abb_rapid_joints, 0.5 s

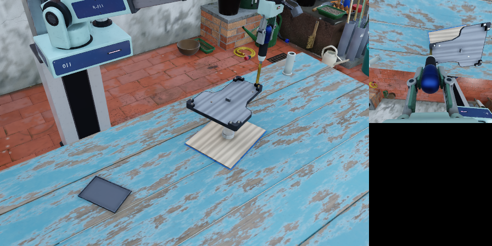R joints -39 106 172 172 1 -107 29, 641 490 388, -3 -1 -100, 18 -98 0, 34. Torso joints 665. Base. Camera 1347 -303 878, -64 42 -65, 55 83 0
MoveAbsJ [-39.3,105.8,172.3,172.3,1.1,-107.5,29.4], vmax, fine, tool0;
g_MoveTo 33.7;
Set_torso [665.0];
Set_base [0.0,0.0,0.0];

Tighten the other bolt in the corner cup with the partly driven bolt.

MoveAbsJ [-39.3,106.6,172.9,172.9,1.1,-108.0,29.3], vmax, fine, tool0;
g_MoveTo 0.1;
